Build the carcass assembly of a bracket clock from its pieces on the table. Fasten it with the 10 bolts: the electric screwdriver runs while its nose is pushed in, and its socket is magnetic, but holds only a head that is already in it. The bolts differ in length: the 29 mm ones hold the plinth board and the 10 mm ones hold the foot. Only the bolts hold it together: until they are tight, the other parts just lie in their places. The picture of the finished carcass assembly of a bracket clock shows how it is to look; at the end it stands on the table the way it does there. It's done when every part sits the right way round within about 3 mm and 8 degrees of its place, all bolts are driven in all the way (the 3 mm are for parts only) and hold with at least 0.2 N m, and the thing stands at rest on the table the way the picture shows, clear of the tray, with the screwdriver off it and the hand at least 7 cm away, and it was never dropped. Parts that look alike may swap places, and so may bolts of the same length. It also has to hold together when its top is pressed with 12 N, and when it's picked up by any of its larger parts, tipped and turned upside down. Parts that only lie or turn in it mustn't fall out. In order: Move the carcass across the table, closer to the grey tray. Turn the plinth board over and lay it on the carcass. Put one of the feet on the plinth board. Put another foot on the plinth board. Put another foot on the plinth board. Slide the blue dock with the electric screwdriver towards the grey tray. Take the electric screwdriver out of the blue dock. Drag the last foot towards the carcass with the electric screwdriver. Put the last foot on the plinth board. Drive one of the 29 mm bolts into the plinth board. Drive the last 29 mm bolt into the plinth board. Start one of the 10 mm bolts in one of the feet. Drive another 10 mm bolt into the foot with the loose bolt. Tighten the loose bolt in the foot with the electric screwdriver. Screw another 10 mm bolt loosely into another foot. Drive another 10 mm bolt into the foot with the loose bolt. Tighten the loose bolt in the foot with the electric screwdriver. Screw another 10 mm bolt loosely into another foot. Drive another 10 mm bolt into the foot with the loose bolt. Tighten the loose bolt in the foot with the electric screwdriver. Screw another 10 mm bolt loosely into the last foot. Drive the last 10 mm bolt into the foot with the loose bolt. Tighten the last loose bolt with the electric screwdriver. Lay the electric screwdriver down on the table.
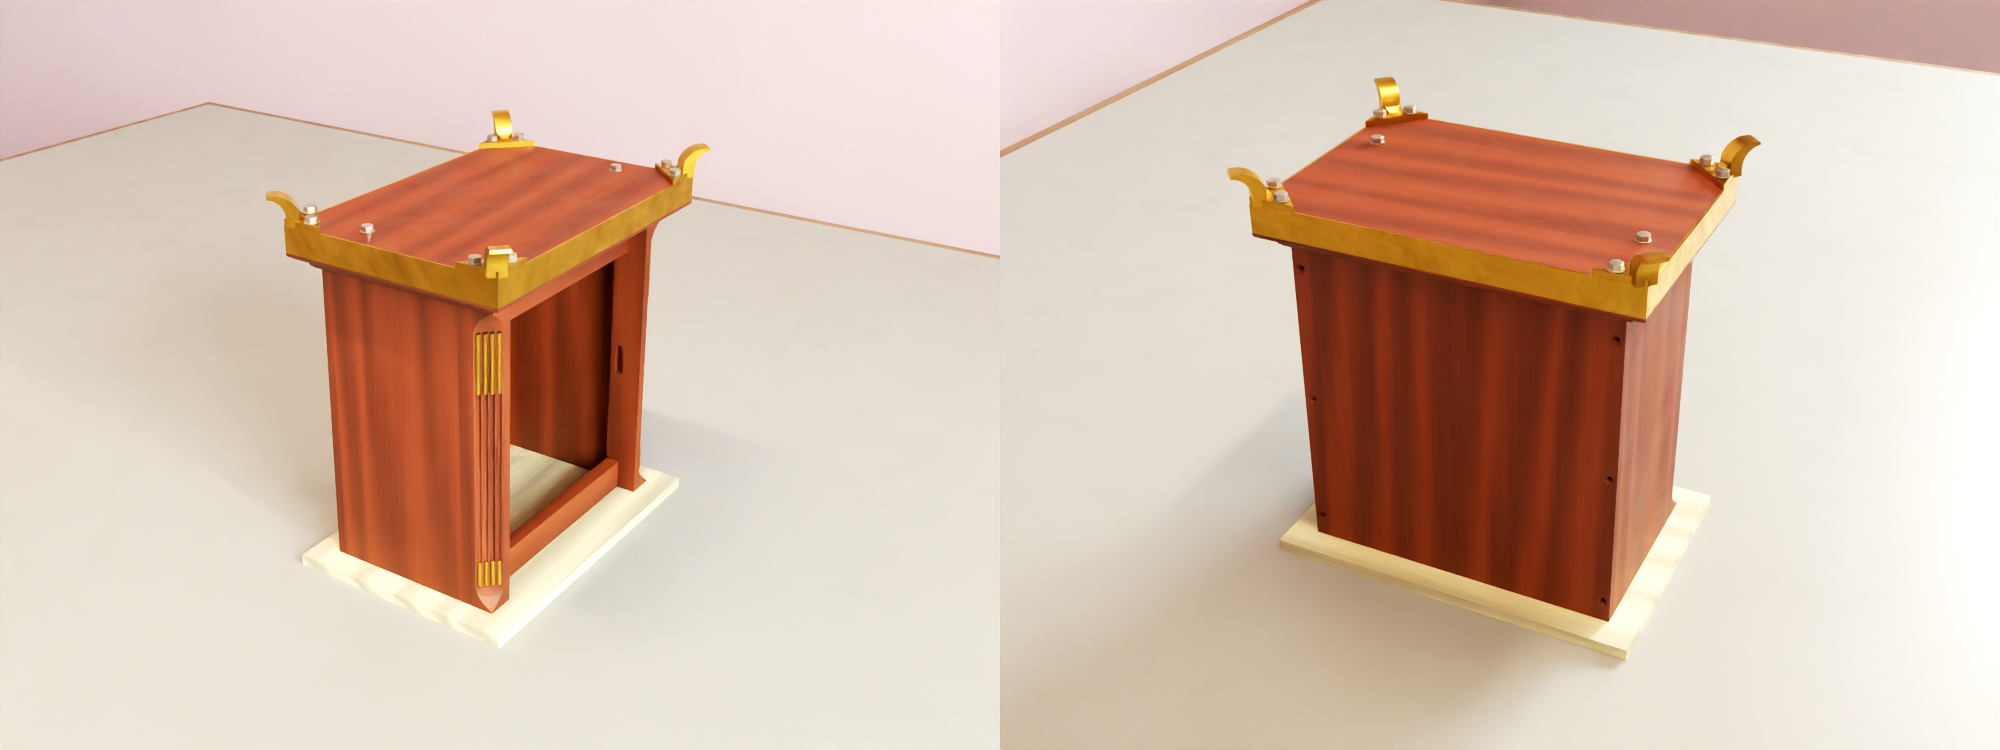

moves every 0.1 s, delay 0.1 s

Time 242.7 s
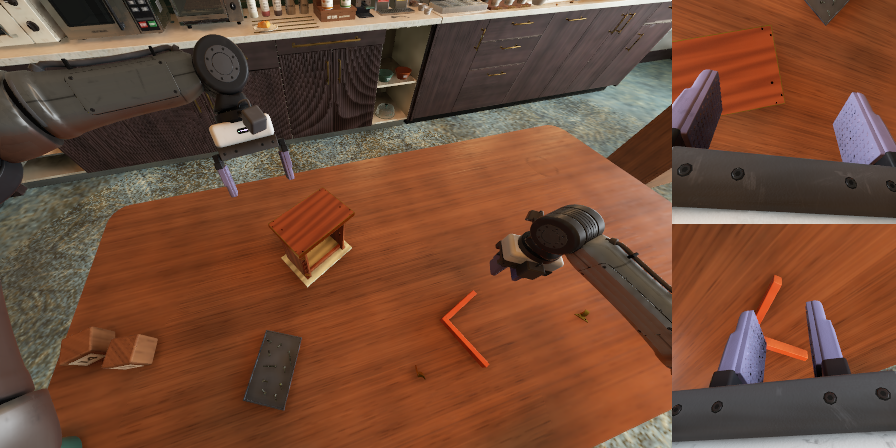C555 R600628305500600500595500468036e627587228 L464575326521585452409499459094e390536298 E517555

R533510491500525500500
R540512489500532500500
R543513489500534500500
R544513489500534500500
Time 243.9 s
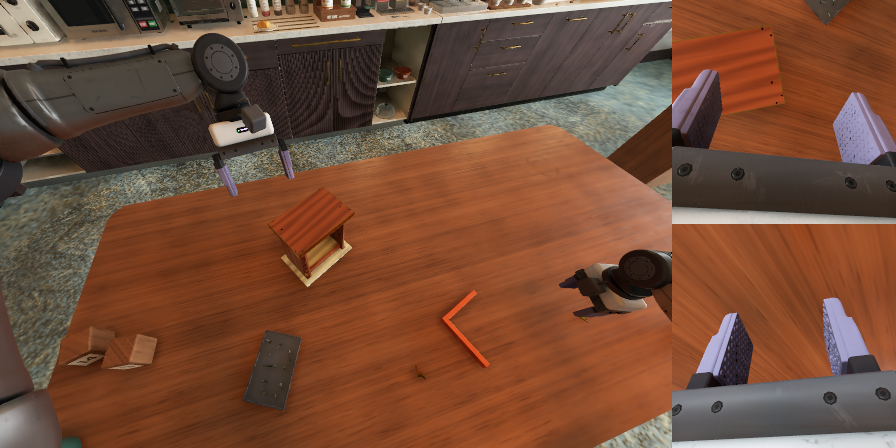C555 R649643291500600500487500401060e632590212 L464575326521585452409500459094e390536298 E517555

R512504497500510500500
R504501499500504500500
hold
R500500500
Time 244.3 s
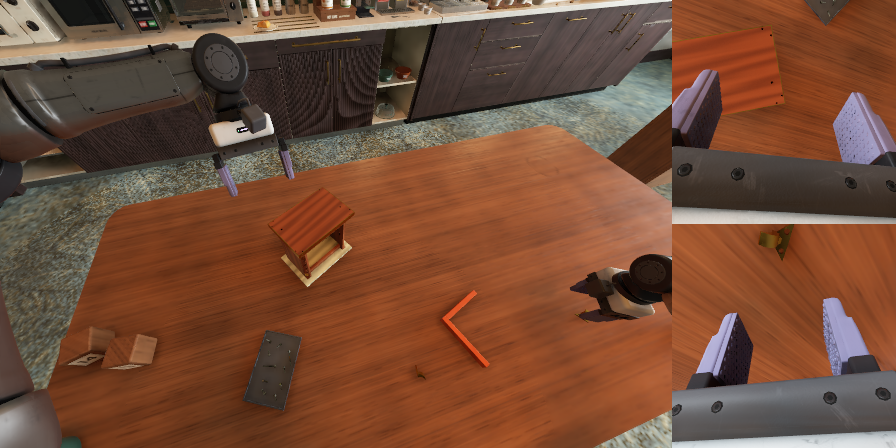C555 R654645290500600500474500403060e632590212 L464575326521585452409500459094e390536298 E517555

hold
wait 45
R502500500500496500460 L499501503502501501500
R506501500501486500500 L497502511507502502500
R511502500501476500500 L493507521513504503500
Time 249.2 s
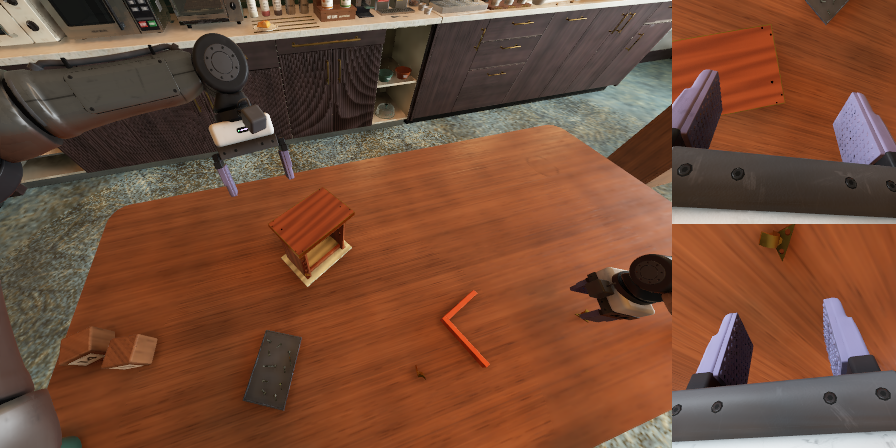C555 R654645290500600500476500403060e632590212 L464575326520586452408499460094e390536298 E517555

R515504500500468500500 L489517530520507505500
R516504501500463500500 L487525536523509508500
R517504501500461500500e498496508 L487527538524509509500e504499502
R517504500500461499500 L488525535522508508500
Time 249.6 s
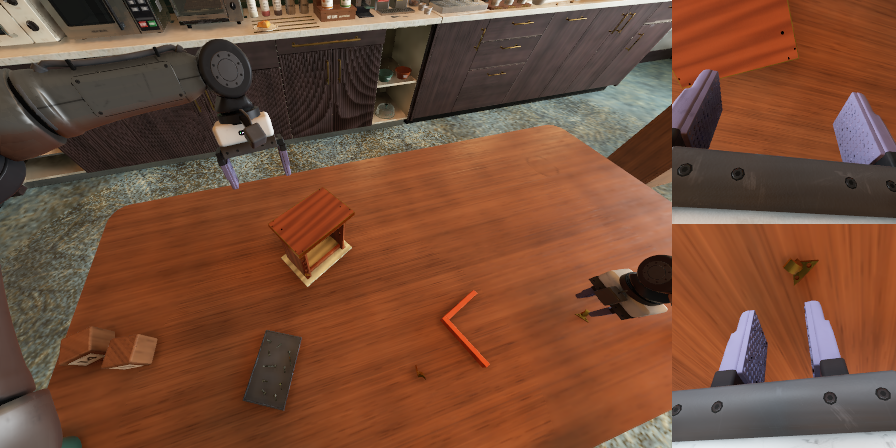C555 R660646290499600500519500402030e632591214 L460581338510596474405502469094e391536299 E517555

R517503499500464499500 L491518527517506506500
R513506499500470500500 L494513518511504504500
R508511500500481500500 L497506509506502502500
R504514501500491500500 L499502502502501501500
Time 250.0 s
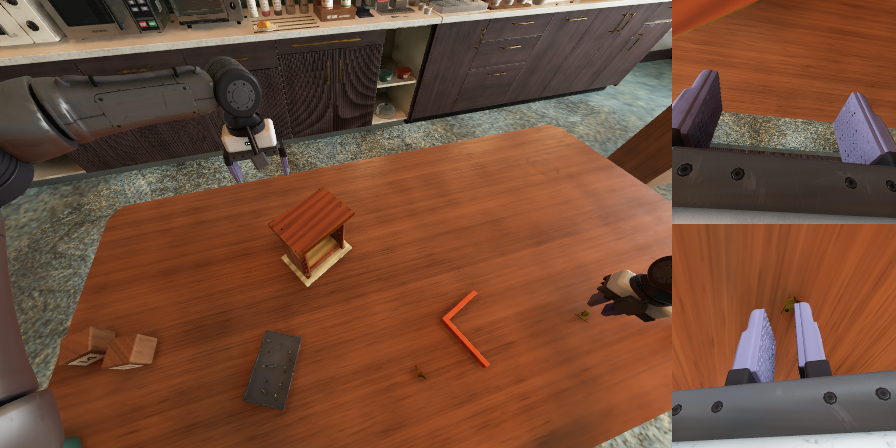C555 R666648289500600500565500424020e631590217 L456589350500600498403500478094e392536300 E517555

R501509500500497500500
hold
hold
hold
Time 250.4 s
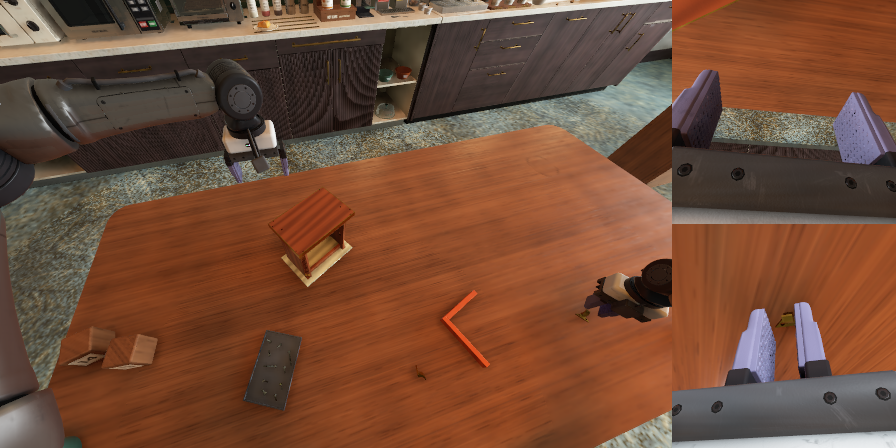C555 R667652289499600500571500430020e630591219 L456590350499600500402499479094e392536300 E517555

hold
R500500500
hold
hold
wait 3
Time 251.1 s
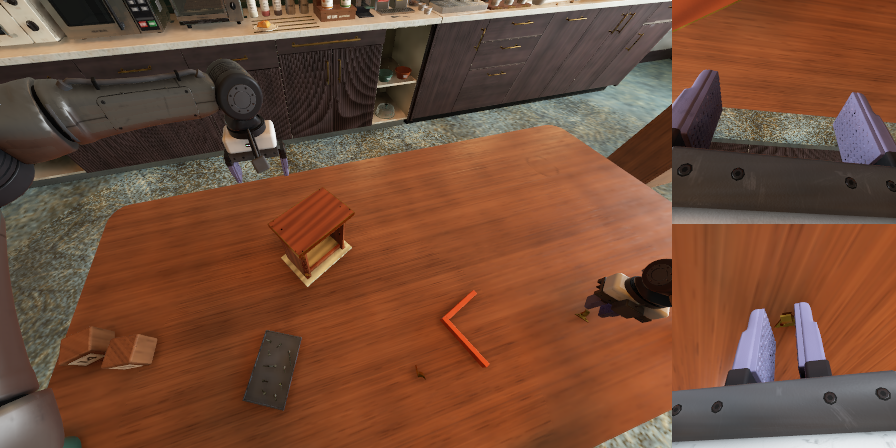C555 R668651289500600500571500430020e630591219 L456590350499600500402499479094e392536300 E517555

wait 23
R500502500500500500503
R500508500
R500513500
R500512500
R500509500500500499497
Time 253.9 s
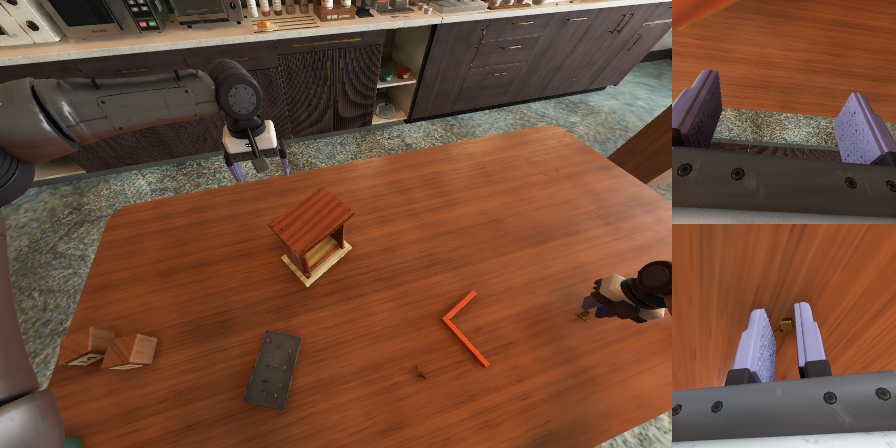C555 R668654289499600500571500430021e629593219 L456590350499600500402499479094e392536300 E517555

R500508500
R500507500
R500504500
R500501500500499500505
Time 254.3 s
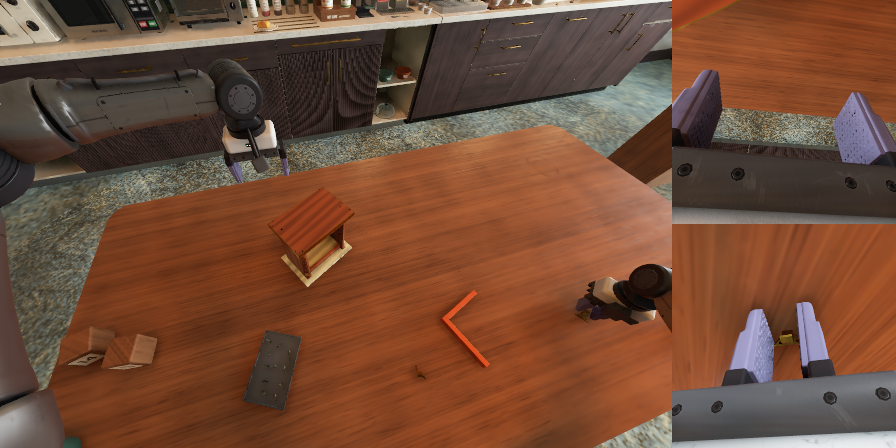C555 R668658289500600500571500430023e628594220 L456590350499600500402499479094e392536300 E517555

R500500500500499500505
hold
R500500500500501500496
hold
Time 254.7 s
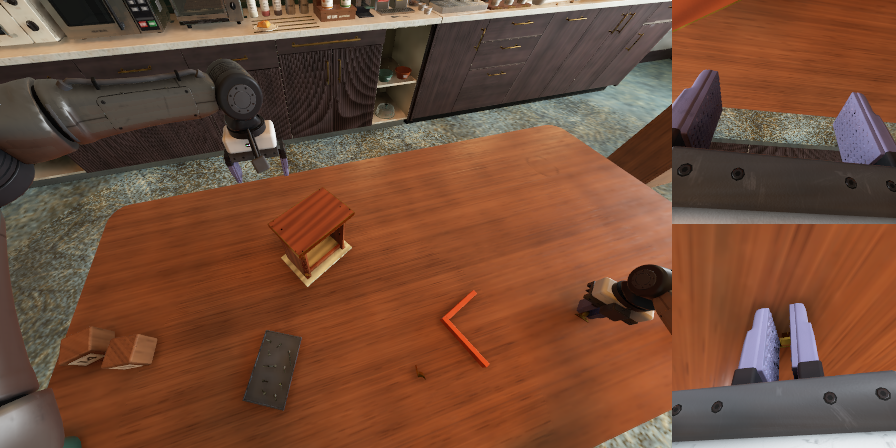C555 R668658289500600500572500431013e628594220 L456590350499600500402499479094e392536300 E517555

R500500500500500500497
hold
hold
hold
